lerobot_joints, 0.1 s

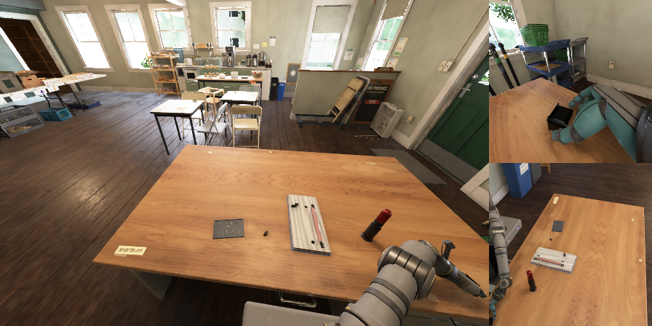R joints 45 78 -16 49 118 -43 -6, 348 -605 28, 31 -71 -64, -92 -40 1, 34, tips 13 7 105, 13 71 106, 5 36 62. Torso joints 505. Base. Camera 26 169 733, 80 11 -59, 13 -99 0
{"j1.pos": 45.3, "j2.pos": 78.0, "j3.pos": -15.7, "j4.pos": 49.1, "j5.pos": 117.5, "j6.pos": -42.7, "j7.pos": -6.3, "grip.pos": 42, "thumb_x.pos": 12.6, "thumb_y.pos": 7.5, "thumb_z.pos": 104.9, "index_x.pos": 12.5, "index_y.pos": 70.9, "index_z.pos": 105.6, "middle_x.pos": 5.4, "middle_y.pos": 36.3, "middle_z.pos": 62.5, "t1.pos": 505.2, "forward.pos": 0.0, "left.pos": 0.0, "turn_left.pos": 0.0}

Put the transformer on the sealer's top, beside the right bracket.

{"j1.pos": 45.3, "j2.pos": 78.2, "j3.pos": -15.6, "j4.pos": 48.8, "j5.pos": 117.5, "j6.pos": -42.7, "j7.pos": -6.4, "grip.pos": 42, "thumb_x.pos": 12.7, "thumb_y.pos": 7.6, "thumb_z.pos": 104.9, "index_x.pos": 12.5, "index_y.pos": 70.8, "index_z.pos": 105.7, "middle_x.pos": 5.4, "middle_y.pos": 36.2, "middle_z.pos": 62.1, "t1.pos": 505.2, "forward.pos": 0.0, "left.pos": 0.0, "turn_left.pos": 0.0}
